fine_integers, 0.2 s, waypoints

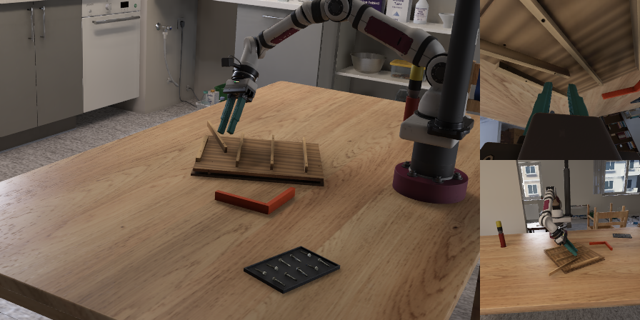R 511 91 73, -5 62 -78, -94 22 24, 23. Camera -309 1556 567, 44 -84 -32, -87 -49 6
51089,9115,7250,-15793,21664,8008,2267

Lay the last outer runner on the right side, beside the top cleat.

51095,8639,6789,-19127,20290,6436,2267
